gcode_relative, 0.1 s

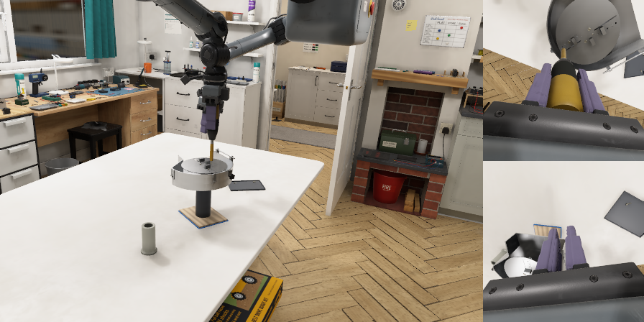R 463 -174 253, 7 19 -98, -31 -93 -21, 13. L 309 69 350, 0 0 -100, 25 -97 0, 36. Base. Camera -238 1133 652, 36 -87 -33, -91 -40 6

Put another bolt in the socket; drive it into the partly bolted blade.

T1 G91 G1 X-3.0 Y-7.1 Z0.1 A-2.9 B1.3 C-4.1 S12.6
T2 G91 G1 X-0.7 Y0.3 Z-2.4 A0.0 B0.0 C0.0 S27.4
